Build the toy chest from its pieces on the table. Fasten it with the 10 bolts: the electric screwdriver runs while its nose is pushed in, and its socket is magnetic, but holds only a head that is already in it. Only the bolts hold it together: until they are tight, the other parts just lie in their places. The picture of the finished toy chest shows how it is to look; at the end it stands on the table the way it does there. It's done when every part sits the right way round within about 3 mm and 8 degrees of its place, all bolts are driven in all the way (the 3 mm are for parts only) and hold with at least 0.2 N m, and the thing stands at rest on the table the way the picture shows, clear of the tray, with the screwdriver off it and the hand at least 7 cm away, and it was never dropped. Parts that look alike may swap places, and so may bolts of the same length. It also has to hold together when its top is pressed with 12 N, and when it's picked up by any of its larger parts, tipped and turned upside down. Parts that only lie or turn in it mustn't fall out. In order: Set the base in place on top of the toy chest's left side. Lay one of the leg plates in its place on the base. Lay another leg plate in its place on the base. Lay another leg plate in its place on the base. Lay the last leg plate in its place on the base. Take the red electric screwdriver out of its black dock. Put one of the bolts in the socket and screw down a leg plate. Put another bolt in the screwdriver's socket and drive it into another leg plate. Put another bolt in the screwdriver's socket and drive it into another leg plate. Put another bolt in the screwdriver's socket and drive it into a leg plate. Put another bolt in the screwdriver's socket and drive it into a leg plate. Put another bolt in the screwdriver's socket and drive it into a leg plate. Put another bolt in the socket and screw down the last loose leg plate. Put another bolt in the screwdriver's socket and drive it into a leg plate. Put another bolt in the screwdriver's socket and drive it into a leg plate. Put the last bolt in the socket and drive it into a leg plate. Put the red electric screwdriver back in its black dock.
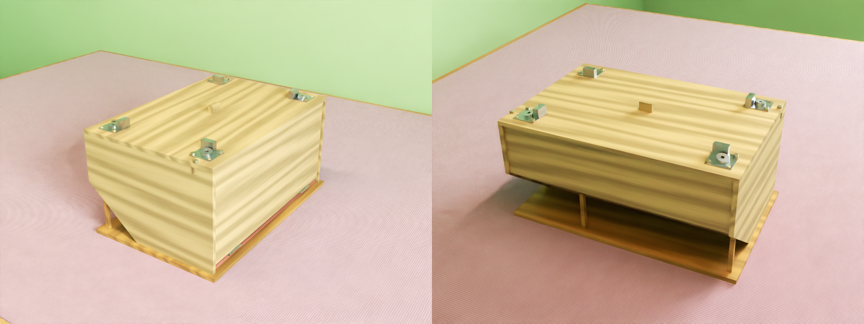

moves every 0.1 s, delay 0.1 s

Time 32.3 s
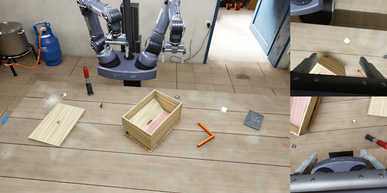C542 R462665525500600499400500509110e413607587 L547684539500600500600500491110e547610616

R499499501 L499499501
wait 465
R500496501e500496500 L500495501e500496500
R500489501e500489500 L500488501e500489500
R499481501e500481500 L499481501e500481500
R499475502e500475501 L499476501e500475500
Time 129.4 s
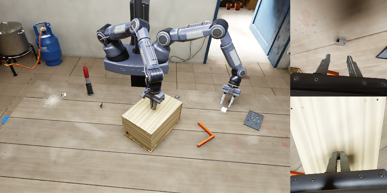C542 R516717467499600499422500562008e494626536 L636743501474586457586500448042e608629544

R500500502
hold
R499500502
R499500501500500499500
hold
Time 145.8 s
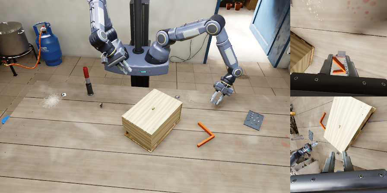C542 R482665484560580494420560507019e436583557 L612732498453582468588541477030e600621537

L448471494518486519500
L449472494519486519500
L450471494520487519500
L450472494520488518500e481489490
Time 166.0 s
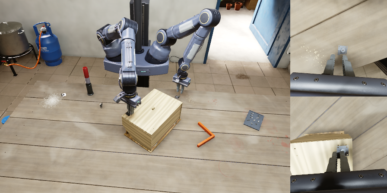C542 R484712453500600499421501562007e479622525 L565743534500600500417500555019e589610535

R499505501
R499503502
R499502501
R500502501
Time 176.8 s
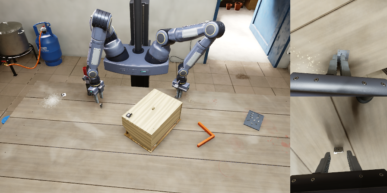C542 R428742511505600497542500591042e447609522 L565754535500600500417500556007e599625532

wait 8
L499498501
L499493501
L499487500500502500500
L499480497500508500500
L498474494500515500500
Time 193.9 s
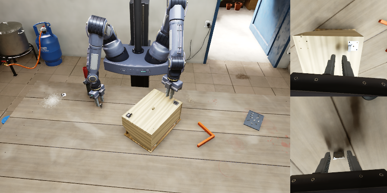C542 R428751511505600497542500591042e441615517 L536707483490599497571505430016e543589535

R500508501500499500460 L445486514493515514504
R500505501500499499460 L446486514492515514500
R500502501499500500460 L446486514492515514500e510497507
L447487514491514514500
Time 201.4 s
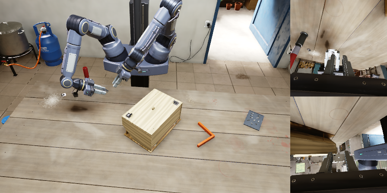C542 R442712500584549523474500597030e415615521 L455700498442580484526500403018e536592530

L493501502
hold
hold
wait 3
L500499501
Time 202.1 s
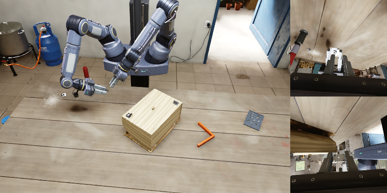C542 R443712500584549522474500597030e414616521 L452700499442580484526500404018e532593529

hold
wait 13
L498503500
L494508500
L490514499
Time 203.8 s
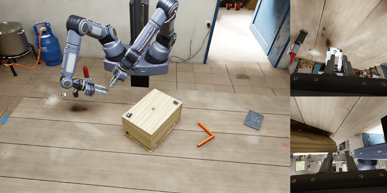C542 R443712500584549522474500597030e414616521 L452701499442580484526500404018e531593529

L488515499499499501500
L490513499
L494509500
L496506500
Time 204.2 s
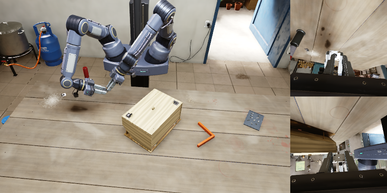C542 R443712500584549522474500597030e414616521 L447707498442579483527499404018e527598524

L497505500500500500500
L498503500
hold
hold
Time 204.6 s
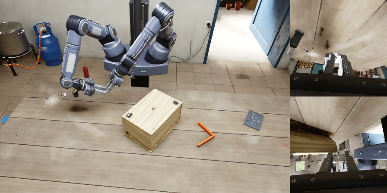C542 R443712500584549522474500597030e414616521 L445709497442580483527500404018e526600522

L501499501500500500482
hold
hold
hold
hold
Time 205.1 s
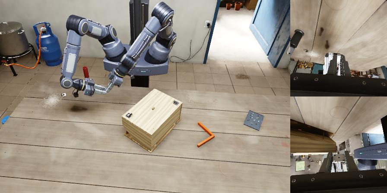C542 R443712500584549522474500597030e414616521 L445709497442580483527500404007e525600522

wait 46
R501499501500500500515
R501499501500500500512
L500499501
hold
hold
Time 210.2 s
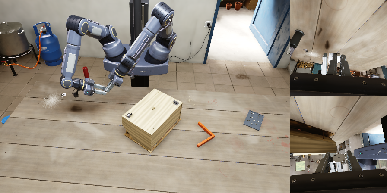C542 R443712500584549523474500597045e414616521 L445709497442580483527500404007e525600522

hold
R499499500
R495498499e501502498
R489496498
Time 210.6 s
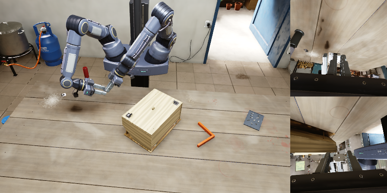C542 R442712499584549523474500597042e414616521 L445709497442580483527500404007e525600522

R483493497
R481492496 L501497501
R485493497 L501492501
R490493498 L504487498502497500500
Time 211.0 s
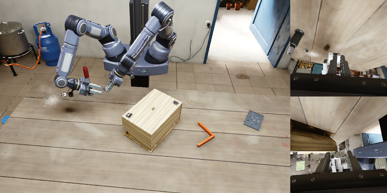C542 R435709498584549522474500597042e412616521 L445708497442580483527500404007e525600522

R494490500499500500500 L512486491507492499500e494485520
R493490504496498501503 L521487481511485497500
R483496510488494504500 L527493475515479496500
R472505516481489508495 L531499471518475496500e484496511
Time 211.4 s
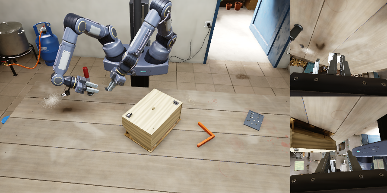C542 R431706498583551522472504596042e411615523 L451703492446583484542510410007e523594530

R462513521476485510500 L533502468518473496500
R458518523475482511489 L534503467517472495500
R455520525474480512500e489492513 L534502467516471494500
R455520525475479512486 L533501468515471494500
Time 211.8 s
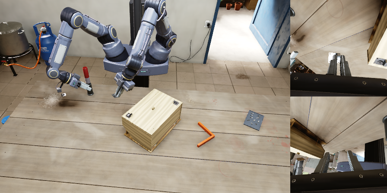C542 R415712506570569519449530581040e407609529 L465704478457590488574527438007e516594533

R455520525477477513500 L534501468514471494500
R455521524479476513497 L534501468513470494500
R456520523480475514500 L534501468512470493500
R456519524481474514497 L534501468511469493500
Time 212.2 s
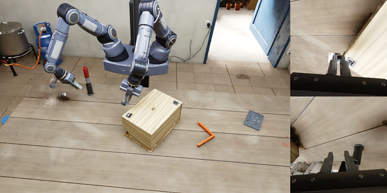C542 R395721516551585514421540547028e401607535 L478705464470595491594528480007e508599531

R456518524483473514500 L534501469510469493500
R454518524485472515497 L535501468509468493500
R455518523487472515500 L535502469508469493500e491528479
R454518523488471516497 L535502469507469492500
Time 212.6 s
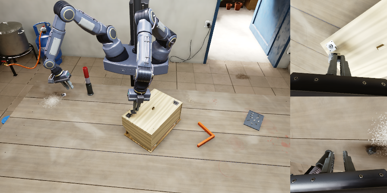C542 R376729526528596508404528503022e395605541 L493705451484599495595517528007e504608524

R455517523490471516500 L533501469506469492500
R458517522492473516500 L533502469505469492500
R468516517495479513500 L532503472503471492500
R480516511497487508500 L525505479501478494500
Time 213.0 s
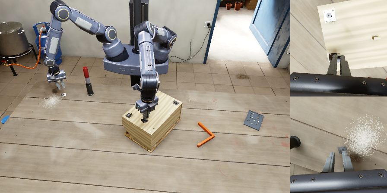C542 R358737535505600501407505463019e387607548 L506707438496600500574503567007e503621514

R490515507498493504500 L515508488500487497500
R497512503499498502503 L506509496500495499500
R500506501500500501500
R501501501
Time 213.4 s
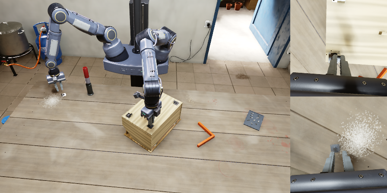C542 R353743537500600499411499455019e382611549 L512710433501600500562499578007e505629508

R501499501500500500496
hold
hold
R501499501500500500506
hold
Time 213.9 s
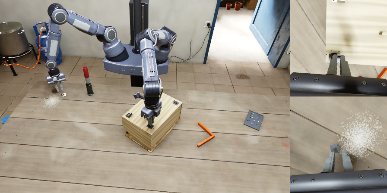C542 R353743537500600500411499455018e381612549 L512710433501600500562499578007e505629508

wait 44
L501500501
L501504501
L501509501
L501511501
L502509501
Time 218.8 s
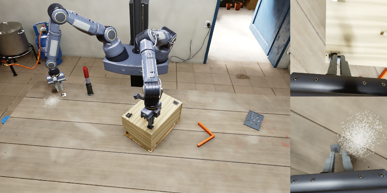C542 R353743537500600500411500455018e381612549 L512712433501600500562499578007e505630508

L502506502
L501504502
L500503501
L501502501
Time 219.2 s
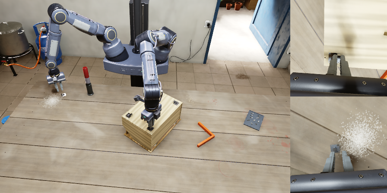C542 R353743537500600500411500455018e381612549 L512715433501600500562499578007e505631508

L501501501500500501500
hold
hold
hold
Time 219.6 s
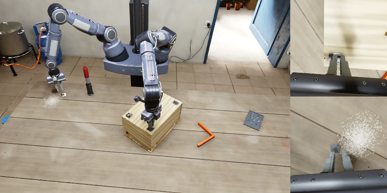C542 R353743537500600500411500455018e381612549 L512716433501600500562499578007e505631507

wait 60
L501499501500500500515
L501499501500500500509
hold
hold
hold
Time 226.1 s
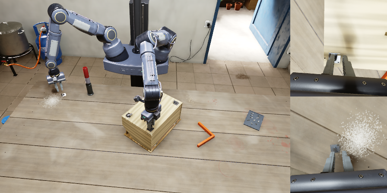C542 R353743537500600500411500455018e381612549 L512716433501600501562499578022e505631507

hold
R501500501 L501498501
R501505501 L501493501
R501512500 L505488503
R501518500 L515484508e501488505
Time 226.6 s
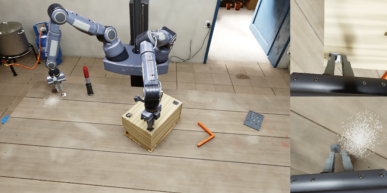C542 R353744537500600500411500455018e381612549 L512715433501600500562499578016e505631507

R502519500500501500500 L527484515
R502515500 L537486520
R501511501 L544489523
R501508501 L546491524
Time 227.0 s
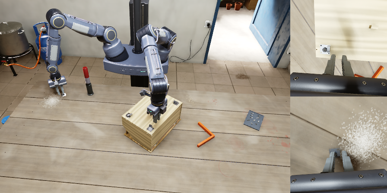C542 R354752536500600500411500455018e378619546 L521709438501600500562499578016e507622511

R501506500499500501482 L546491524
L546492525e515482507
R501500501500500500500 L545494525
L545497524
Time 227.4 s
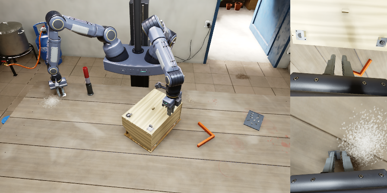C542 R354754536499600499411499455018e376621546 L540705448500600500562500578016e514613514

L546500524
L547502525
L547505524e522494499
L546508524
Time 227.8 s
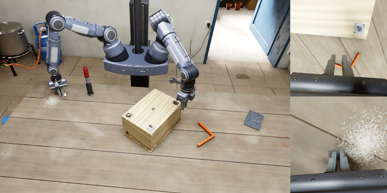C542 R354755536499600500411499455007e376621546 L559705458500600500562499578016e523607516

L545510524
L545511525
L544511524
L542510522e525504497
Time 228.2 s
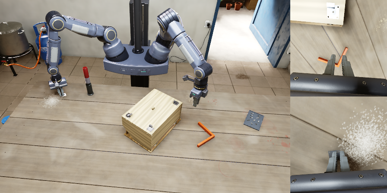C542 R354755536499600500411499455007e376621546 L578709468501600500562499578016e534606515

L537509519
L526506514
L515503508
L506501504
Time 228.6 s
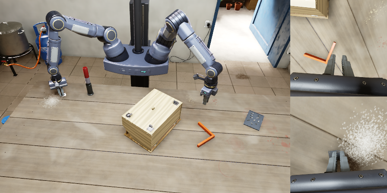C542 R354754536499600500411499455007e377621546 L593713476500600501562499578016e544607515

hold
hold
hold
hold
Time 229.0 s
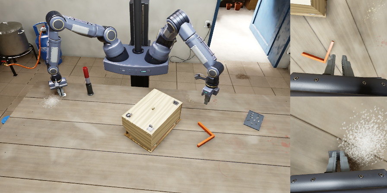C542 R354754536499600500411499455007e377621546 L594713477501600501562499578016e545607515

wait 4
L501500501499500501500
hold
hold
hold
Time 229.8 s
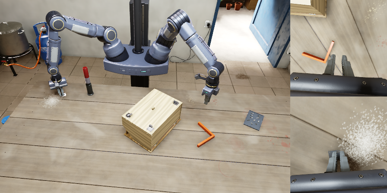C542 R354754536499600500411499455007e377621546 L594713477500600500562500578016e545607515

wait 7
R500497501
R500491501e506494497
R502483500
R507474499500499500500
R513466499500498500500
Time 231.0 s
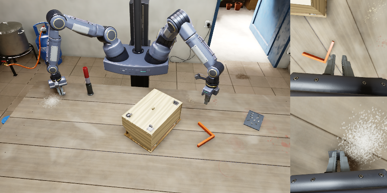C542 R354751536499600499410499455007e379618546 L594713477500600500562500578016e545607515

R520459497500498500500
R526455495500497500500
R528454495500496500500
R528453494500496500500
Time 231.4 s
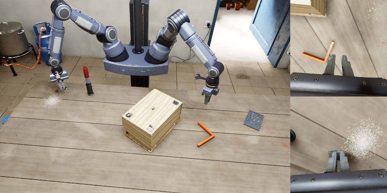C542 R361735535499600499412499453007e389604549 L594713477500600500562500578016e545607515

R528453494501497500500
R528453495501497500500
R528453495500497500500
R530454494500496499500
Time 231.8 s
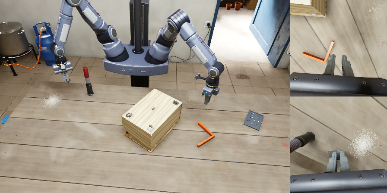C542 R373716532499600499414498448007e404589559 L594714477500600500562500578016e545607515

R534459493500496499500
R539465492501496500500
R545472490501496500500
R549481489500496500500
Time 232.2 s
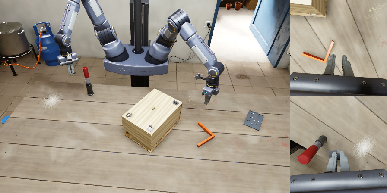C542 R388698529499600499417499444007e411582577 L594713477500600500562500578016e545607515

R552489488500497500500
R553496489500497499500
R553501490500497499500
R552504490500496499500e517496481
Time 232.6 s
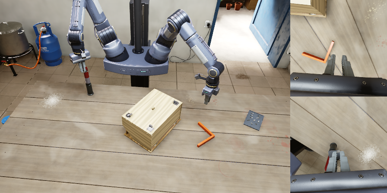C542 R409693524499600499420499439007e413581582 L594713477500600500562500578016e545607515

R554505490500496500500
R553505489500496500500
R553506489500497499500
R552506488499497499500
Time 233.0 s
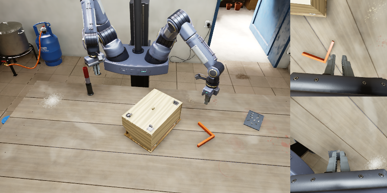C542 R431695520499600500424499435007e421580573 L595714477500600500562500578016e545607515

R553506488499497499500
R553506489500496499500
R553506489500496499500
R552506489499497499500
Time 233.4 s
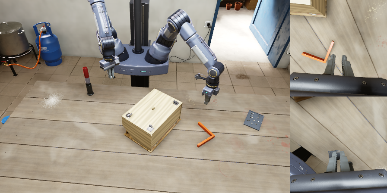C542 R454698515499600500427499432007e434580563 L595714477500600500562500578016e545607515

R552506488499497499500e537508482
R553506488500496499500
R554506489500496500500 L499499501
R552506489500497500500
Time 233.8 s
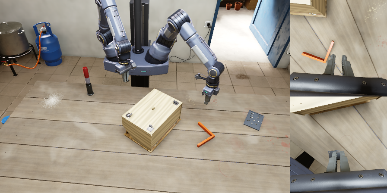C542 R477701509499600499431499428007e449584555 L595713477500600500562500578016e545607515

R553506489500497499500
R552507489500497499500
R552507489499496499500
R550507490499496499500
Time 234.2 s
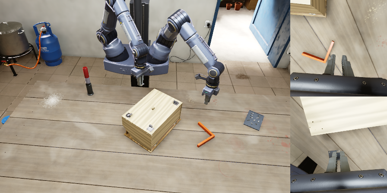C542 R499704505499600500434499425007e464590549 L595714477500600500562500578016e545607515

R545508491500497500500
R535509493500498500500
R520510496
R507510499
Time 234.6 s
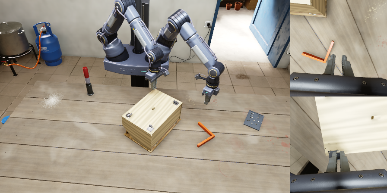C542 R518707501499600500437499422007e476599545 L595714477500600500562500578016e545606515

hold
R499501501
hold
hold
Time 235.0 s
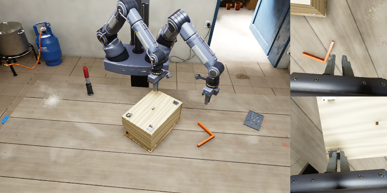C542 R520710500500600499438499422007e478601544 L595714477500600500562500578016e545606515

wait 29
R499500501
R499504501
R498508502
R497510502e505505499
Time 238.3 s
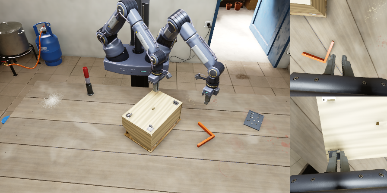C542 R520711500499600499438499422007e478601543 L595714477500600500562500578016e545606515

R497510501500499499500
R499508501
R499504501
R499502501
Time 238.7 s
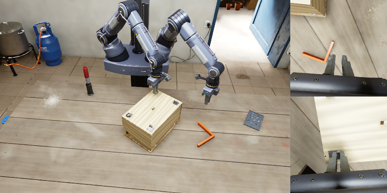C542 R520715500500600500438500421007e479603542 L595714477500600500562500578016e545607515

R499501501
R499502501
hold
R499501501
